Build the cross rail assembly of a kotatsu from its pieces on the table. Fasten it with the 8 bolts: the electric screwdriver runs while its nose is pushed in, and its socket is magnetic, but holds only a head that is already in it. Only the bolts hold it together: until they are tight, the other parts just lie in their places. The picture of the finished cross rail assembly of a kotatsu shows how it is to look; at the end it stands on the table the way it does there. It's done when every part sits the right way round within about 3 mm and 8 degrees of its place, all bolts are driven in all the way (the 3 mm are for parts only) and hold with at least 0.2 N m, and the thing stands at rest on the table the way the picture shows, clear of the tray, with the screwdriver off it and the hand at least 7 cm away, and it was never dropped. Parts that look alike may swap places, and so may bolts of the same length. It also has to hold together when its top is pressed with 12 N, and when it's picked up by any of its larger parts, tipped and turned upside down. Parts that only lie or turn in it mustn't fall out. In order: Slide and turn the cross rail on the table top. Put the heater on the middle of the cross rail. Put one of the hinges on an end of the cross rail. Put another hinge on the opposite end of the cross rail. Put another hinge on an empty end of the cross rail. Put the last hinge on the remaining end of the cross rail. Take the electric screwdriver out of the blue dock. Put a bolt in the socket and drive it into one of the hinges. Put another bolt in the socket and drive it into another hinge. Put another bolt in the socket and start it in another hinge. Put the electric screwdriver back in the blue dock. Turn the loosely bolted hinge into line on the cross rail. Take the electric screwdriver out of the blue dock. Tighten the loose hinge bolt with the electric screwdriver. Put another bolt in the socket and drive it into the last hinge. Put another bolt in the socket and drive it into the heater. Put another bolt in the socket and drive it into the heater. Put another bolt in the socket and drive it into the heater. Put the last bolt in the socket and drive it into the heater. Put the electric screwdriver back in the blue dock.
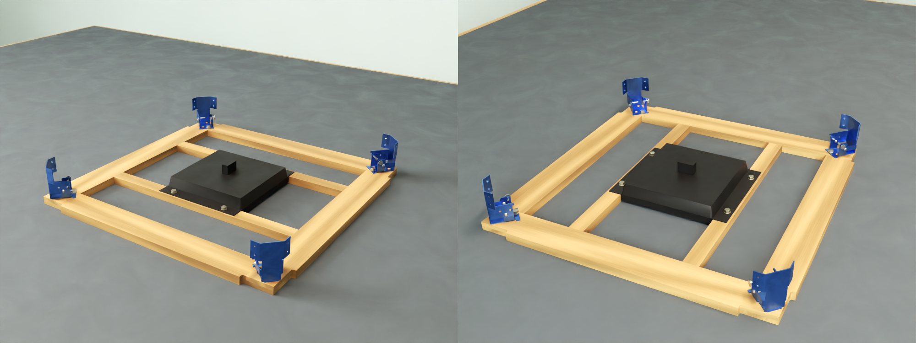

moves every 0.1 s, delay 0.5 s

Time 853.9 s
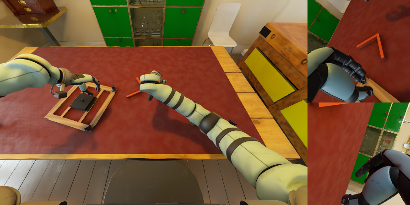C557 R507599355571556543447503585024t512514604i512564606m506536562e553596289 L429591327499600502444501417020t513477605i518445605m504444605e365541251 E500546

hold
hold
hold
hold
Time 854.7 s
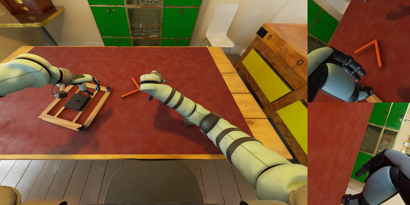C557 R508599355571556543447503585024t512514604i512564606m506536562e554596288 L429591327499600502444501417020t513477605i518445605m504444605e367541250 E500546

hold
hold
hold
hold
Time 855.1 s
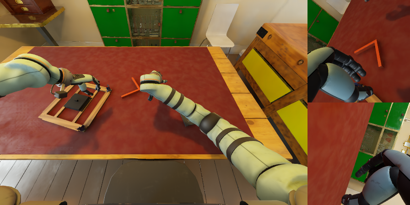C557 R508599355571556543447503585024t512514604i512564606m506536562e554596288 L429591327499600502444501417020t513477605i518445605m504444605e367541250 E500546

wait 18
R501498499
R501494499
R502488498
R509485494498499503500
R518485490495499507500
R531493485491498510500
R541501479488497514500e527518482
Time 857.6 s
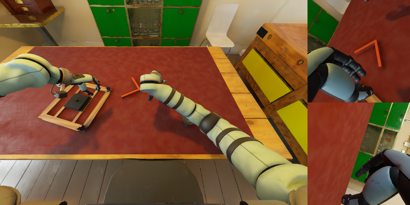C557 R508599355571556543447503585024t512514604i512564606m506536562e554596289 L429591327499600502444501417020t513477605i518445605m504444605e367541250 E500546

R545505476487498516500
R546506476487498516500
R545508476486497516500e523515476
R545509475486497516500
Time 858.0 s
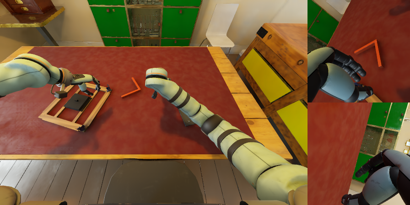C557 R516594352565565540444505583024t512514604i512564606m506536562e559599286 L430591327499600502444501417020t513477605i518445605m504444605e367541250 E500546

R546508475486498516500
R546507476486498516500
R546507476486497516500
R545507476486497516500
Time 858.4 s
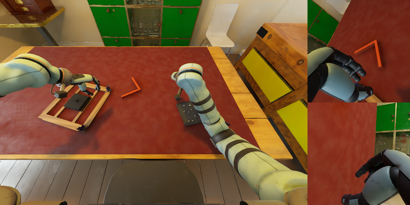C557 R535597342544586527439507579024t512514604i512564606m506536562e570607275 L429591327499600502444501417020t513477605i518445605m504444605e366541251 E500546

R545506476485497516500
R546506476485497516500e537491479
R546506475486497517500
R546507475486497517500
